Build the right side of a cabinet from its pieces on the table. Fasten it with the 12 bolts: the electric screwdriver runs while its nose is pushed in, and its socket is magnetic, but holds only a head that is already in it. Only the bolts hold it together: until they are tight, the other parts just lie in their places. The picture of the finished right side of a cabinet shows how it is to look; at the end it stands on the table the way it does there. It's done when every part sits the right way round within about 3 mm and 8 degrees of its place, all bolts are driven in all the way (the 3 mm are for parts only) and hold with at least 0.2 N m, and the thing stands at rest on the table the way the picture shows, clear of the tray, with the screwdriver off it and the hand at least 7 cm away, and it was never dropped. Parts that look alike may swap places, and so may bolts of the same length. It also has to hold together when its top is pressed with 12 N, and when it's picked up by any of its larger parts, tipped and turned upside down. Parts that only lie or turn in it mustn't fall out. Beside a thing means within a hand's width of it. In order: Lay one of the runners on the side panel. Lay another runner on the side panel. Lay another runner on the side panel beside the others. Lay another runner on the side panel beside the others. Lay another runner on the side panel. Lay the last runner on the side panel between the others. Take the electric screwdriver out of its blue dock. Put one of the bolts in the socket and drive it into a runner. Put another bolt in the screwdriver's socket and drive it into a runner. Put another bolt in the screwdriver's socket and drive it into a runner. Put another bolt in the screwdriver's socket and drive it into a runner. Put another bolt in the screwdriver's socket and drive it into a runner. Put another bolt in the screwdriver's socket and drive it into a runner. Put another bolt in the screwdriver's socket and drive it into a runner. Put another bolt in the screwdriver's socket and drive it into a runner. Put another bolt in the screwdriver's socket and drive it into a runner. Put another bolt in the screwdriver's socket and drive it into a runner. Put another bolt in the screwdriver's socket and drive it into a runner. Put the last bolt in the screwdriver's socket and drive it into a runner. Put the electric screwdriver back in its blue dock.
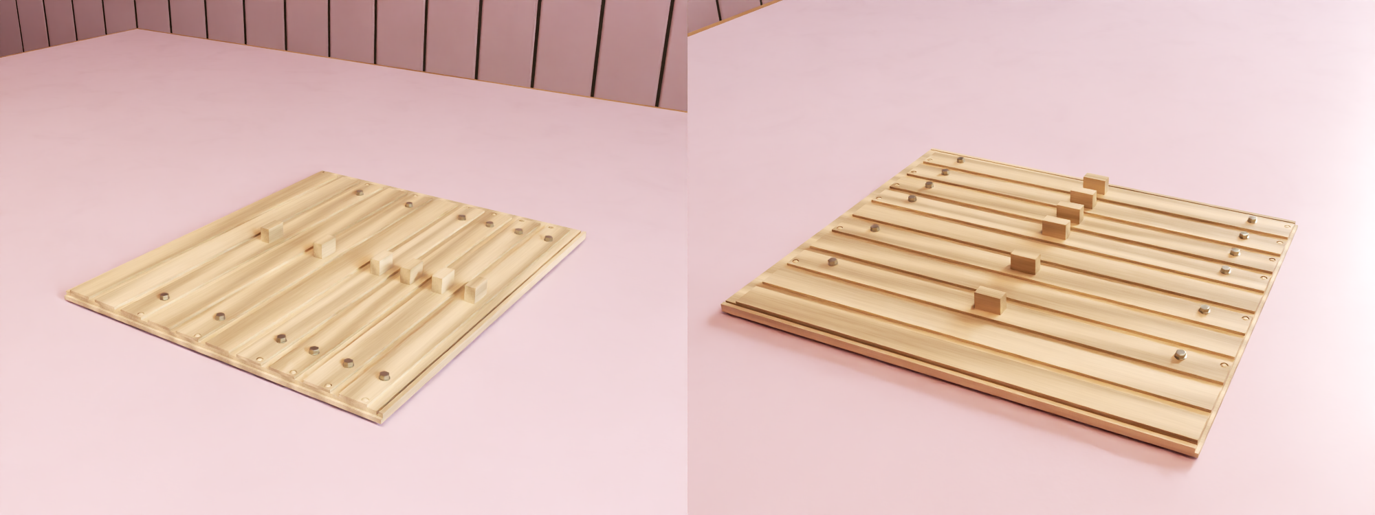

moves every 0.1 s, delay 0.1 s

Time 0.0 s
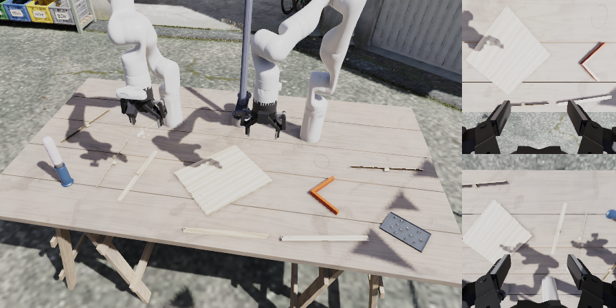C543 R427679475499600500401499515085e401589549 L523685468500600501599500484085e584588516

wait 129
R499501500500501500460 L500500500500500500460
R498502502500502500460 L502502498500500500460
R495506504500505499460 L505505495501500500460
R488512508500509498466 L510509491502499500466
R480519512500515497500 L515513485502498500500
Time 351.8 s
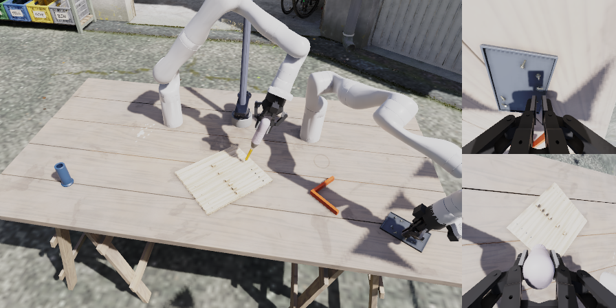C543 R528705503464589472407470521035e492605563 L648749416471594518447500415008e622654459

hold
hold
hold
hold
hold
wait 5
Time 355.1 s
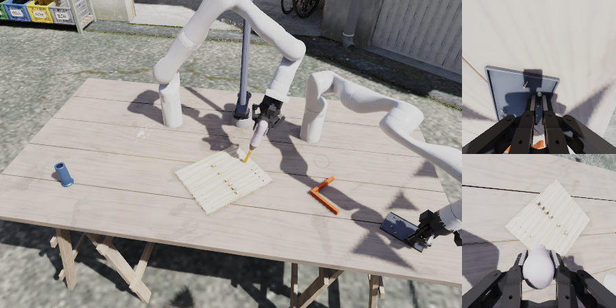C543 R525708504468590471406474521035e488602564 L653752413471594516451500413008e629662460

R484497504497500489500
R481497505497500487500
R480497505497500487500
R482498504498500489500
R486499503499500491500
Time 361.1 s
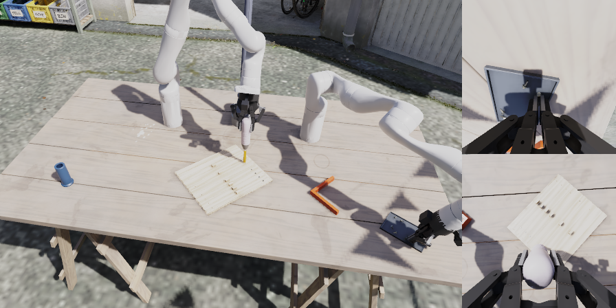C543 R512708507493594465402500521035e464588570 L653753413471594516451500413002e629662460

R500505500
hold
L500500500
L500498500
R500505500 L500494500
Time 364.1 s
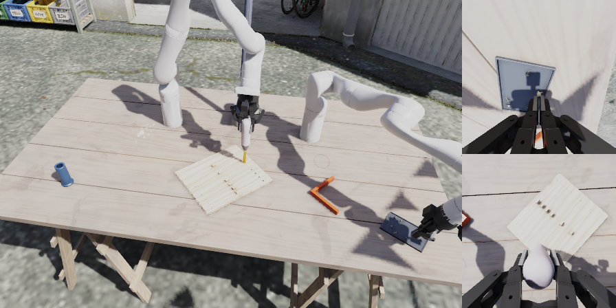C543 R512709507493594465402500521035e464588570 L653745413471594516451500413002e629659461

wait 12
R500503500
R500501500 L498499501500501501500
R500498500500500500500 L495499504499504501500
R502498499500500501500 L488498507497509502500
R504500499501500503500 L481497510495514503500
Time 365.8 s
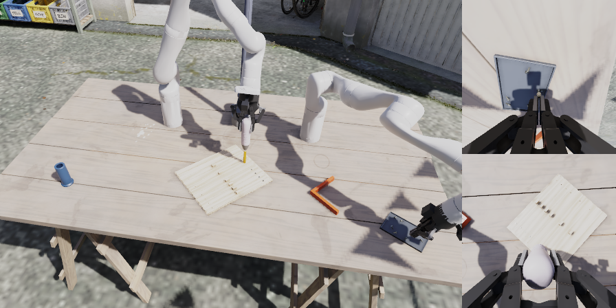C543 R513708507492594466402500521035e464588570 L651745415470594516446497416002e626655461

R507500499501500504500 L477497515493518504500
R508501499500500505500 L474497518492520504500e483459511
R511501499501500506500 L470496520491523505500e492455519
R513501498501500507500e527513498 L465494521490527505500e498455524
R514501498501500508500 L463494523489529506500e504457528
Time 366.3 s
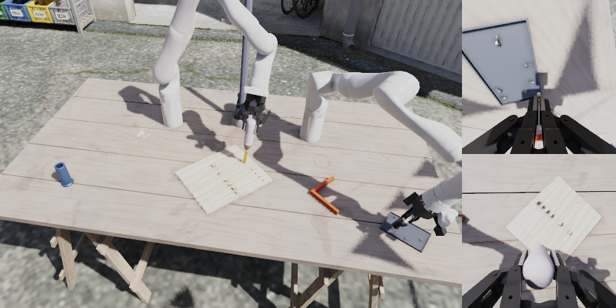C543 R518708506481593468403488522035e475593568 L636744424467594514419480445002e619634468

R514502498501500508500 L461493524488530506500e510460532
R515503497501500508500 L460493525488531507500e516464534
R514503497501500508500 L459493526487531507500e519470534
R513503498500499507500 L460494526487530506500e520475533
R511503499500499506500 L461494525487530506500
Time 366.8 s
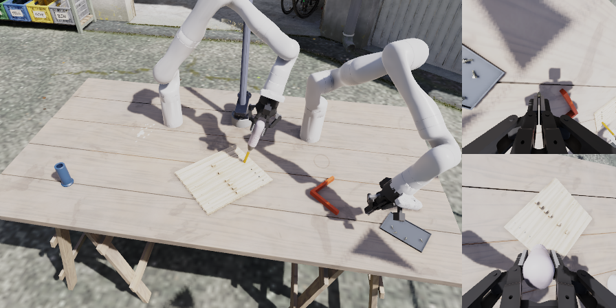C543 R525710505467590470406472521035e490603564 L615741437464593512407463503002e627616485

R510503498500499506500 L461495525487530506500
R509502498500500505500 L460497525487530506500
R506501498500500503500 L459499526487530506500
R505499498500500502500 L459501526486530506500
R504496498 L461501526486530506500
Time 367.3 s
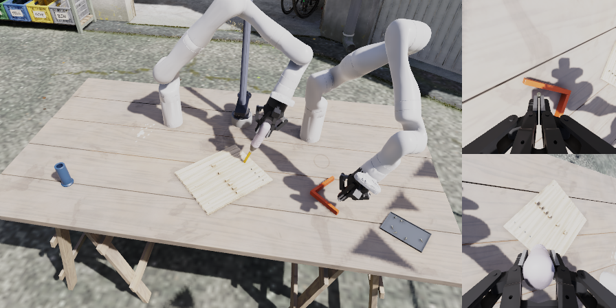C543 R529711504459587472409464521035e498610562 L594740451461591510429463560002e628608495

R503493499499499501500 L460500525485530506500
R501493500 L460500525485530506500
R501493500500500501500 L459502526485530505500
R501493499500501500500 L460504525485529505500
R500492499500503499500 L461508524486528505500
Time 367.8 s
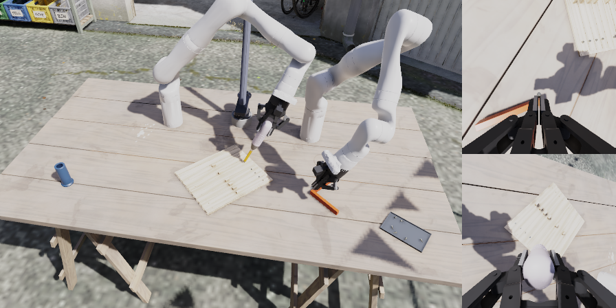C543 R530708504459586471409463521035e498610562 L572741464457590509477480595002e630606499

R499490497499506496500 L466512522487526505500
R499489493497510492500 L469513519488522504500
R498490488496515488500 L475510515491517503500
R497493484495520484500 L482506510494511502500
R497495480496523481500 L488503506496506501500
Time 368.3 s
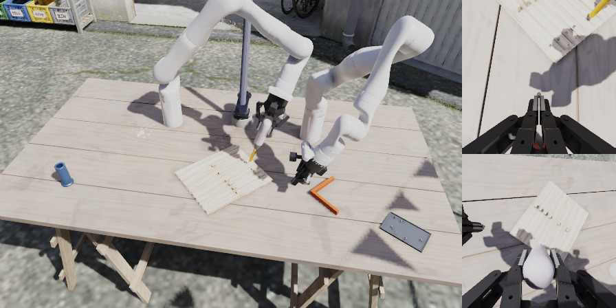C543 R529704499468591474412481543035e492605561 L557746473454589508514498599002e630610493

R499497480497525480500 L494501503498503500500
R498498479497527480500e482488494
R499499480499528480500
R499498480500528480500
R497497480502529481500
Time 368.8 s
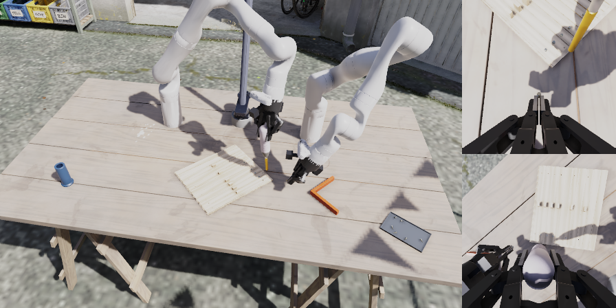C543 R527704488492598481442511581035e482599556 L556746474455589508517500599002e629610493

R497497481503528482500 L500500500
R497498482504526483500
R498499484504523485500e488496491
R498499487504518488500
R499498490503512492500
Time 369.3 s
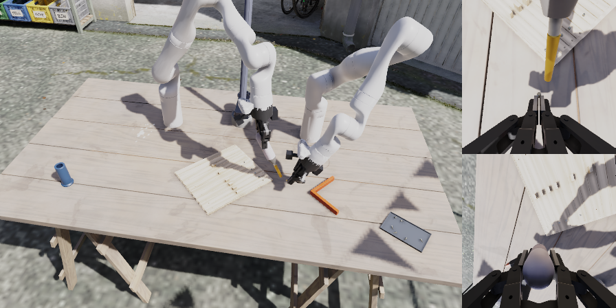C543 R526703480513598487487515598035e474597551 L556746474455589508516500599002e629610493

R499498494502507496500
R501498498501503498500
R500499500500501499500
hold
hold
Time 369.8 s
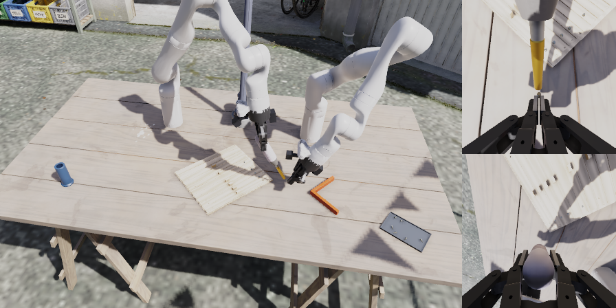C543 R525704478516598488494513599035e473597550 L556746474455589508516500599002e629610493

R501498500500500499500
hold
hold
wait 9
L498499500
L496498500
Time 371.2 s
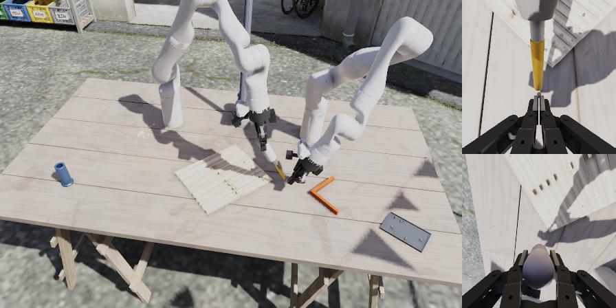C543 R526703478516598488494513599035e473597550 L556746474455589508516500599002e629610493

L495497500
L496498500
L497497500
L498496499
L499495499
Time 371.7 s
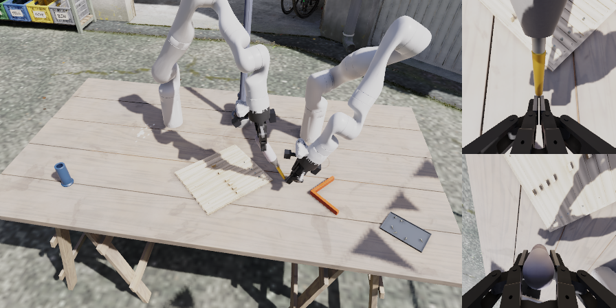C543 R526703478516598488494513599035e473597550 L554745474455589508516500599002e627609493

L500496500
L500497501
L499498501
hold
L498498501
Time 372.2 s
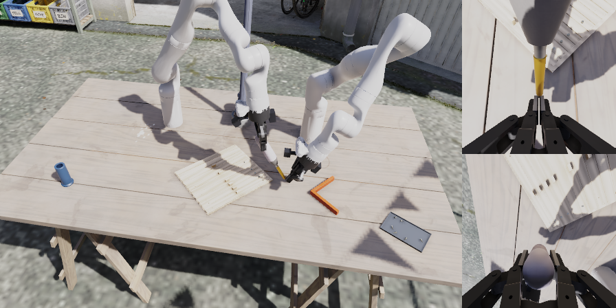C543 R526703478516598488494513599035e473597550 L554743474455589507516500599002e627608494

hold
hold
hold
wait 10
R501501500498497500500
R501501500495493500500 L499500500
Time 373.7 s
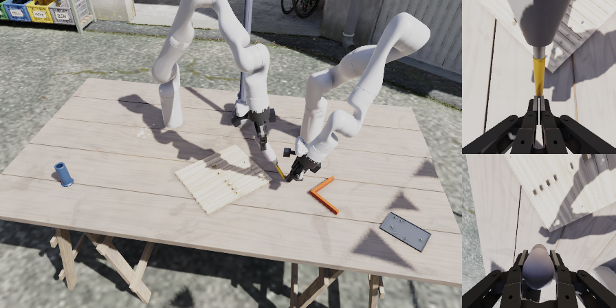C543 R525703478516598488493513599035e473596550 L554743474455589507516500599002e627608494

R501501500491486501500
R501500500488478502500 L499500501
R501500500485473502500
R501500501483470502500
R501500501482469502500 L499499500
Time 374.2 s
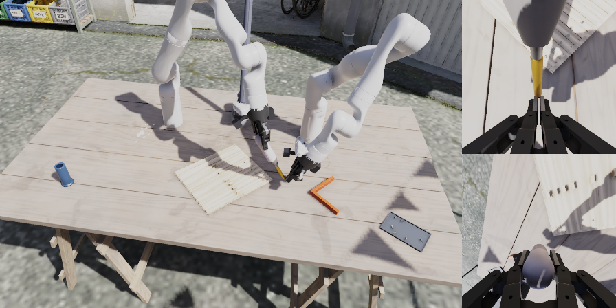C543 R526703478520595475460531586035e466592555 L554744474455589508516500599002e627608494

R501499500483469502500e477490502
R500499500483469503500e472492494
R500499500483469503500e468493488 L499499500500500501500
R500500501483470502500e468495485
R500500500484470502500e469498482 L500499500
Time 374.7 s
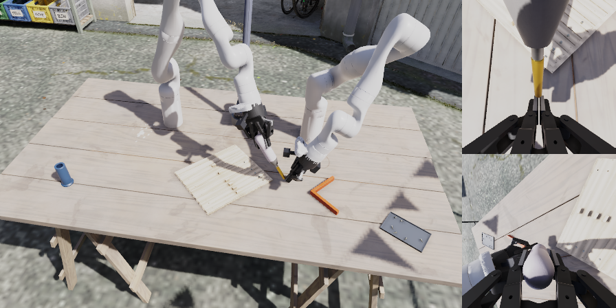C543 R526703477534585460421549537035e452588552 L553744474454589508516500599002e628609494

R501499501489480501500
R501499501498496500500
R500498500502504499500
hold
hold
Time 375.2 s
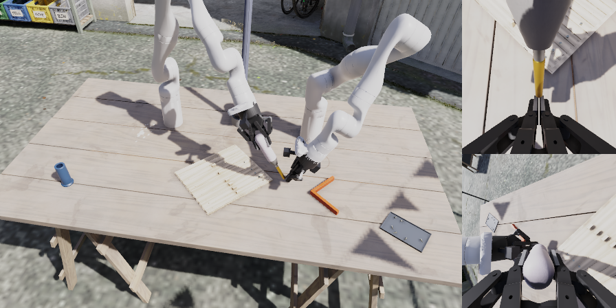C543 R526703478540581458415550515035e448587550 L553743474454589508517500599002e628608494

hold
hold
hold
hold
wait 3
R500498501
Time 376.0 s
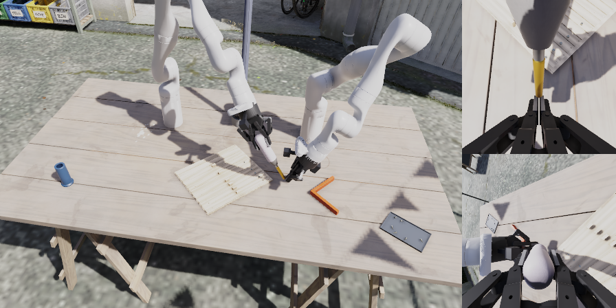C543 R526703478541581458415550516035e448587550 L553743474454589508516500599002e628608494

L500499500
L499497500
R500498500498495500500
R501500500494488501500
R501501501494489500500
R501501501497495500500 L499500500500500500514
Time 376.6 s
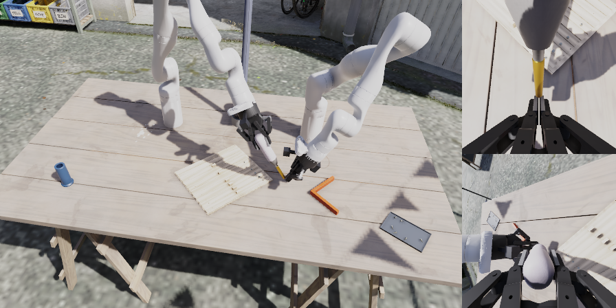C543 R526703478544579458414550504035e445587549 L553743474454589508516500599002e627608495

L498500500500500500508
hold
hold
R500498500
L502500500
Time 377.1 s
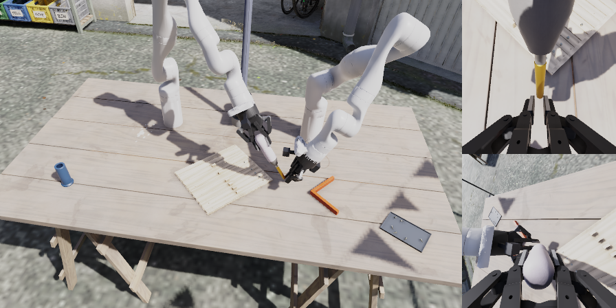C543 R527703478545579458413550502035e445587548 L553743474454589508516500599014e627608494

L504501500
L509502499
L513503498
L513503497
L509502498
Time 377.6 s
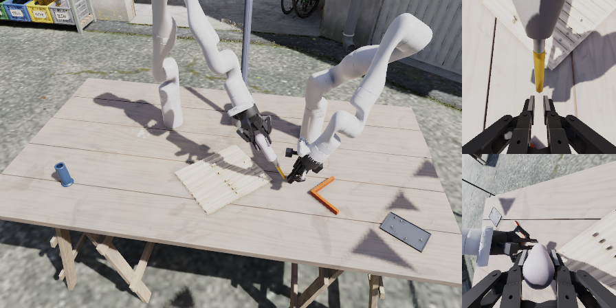C543 R527703478545579458413550502035e445587548 L557744474454589508516500599014e631609495

L505501499
hold
hold
hold
hold
hold
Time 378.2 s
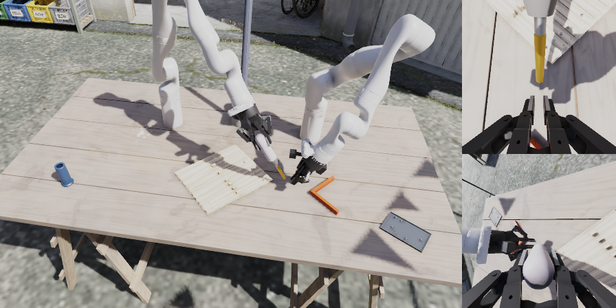C543 R527703478545579458413550502035e445587548 L559744473454589508516500599014e632609496

hold
hold
hold
hold
hold
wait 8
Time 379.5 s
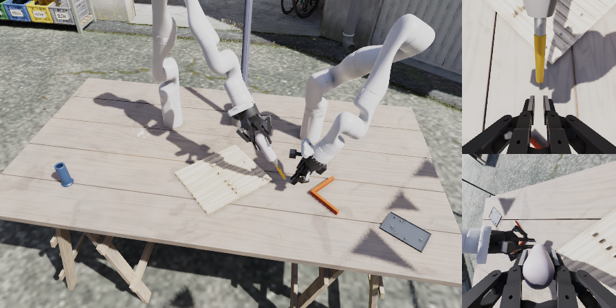C543 R527703478545579458413550502035e445587548 L559744473454589508516500599014e632609496

hold
hold
hold
hold
hold
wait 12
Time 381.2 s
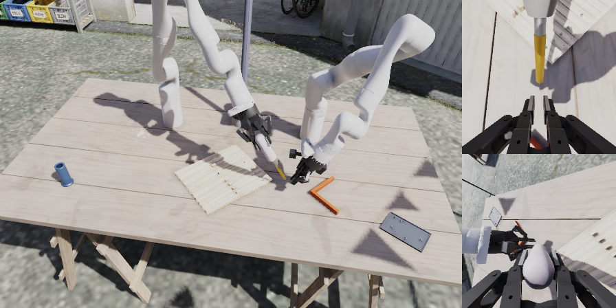C543 R527703478545579458413550502035e445587548 L559744473454589508516500599014e632609496

hold
hold
hold
hold
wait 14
L500500500500500500495
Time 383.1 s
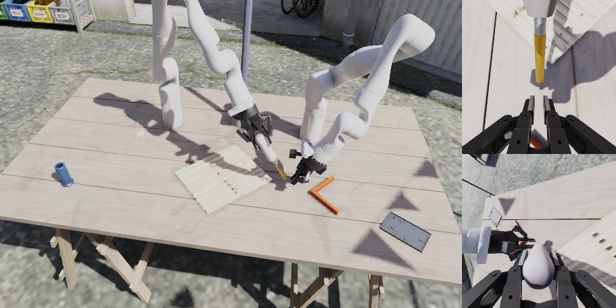C543 R527703478545579458413550502035e445587548 L559744473454589508516500599014e632609496

L502499499499501500500
R499498501500500500500 L504497497499502499500
R497497505501500503500 L512495493497504498500
R496496510501501506500 L519493488494507497500
R495496518502502510500 L527493483491509496500
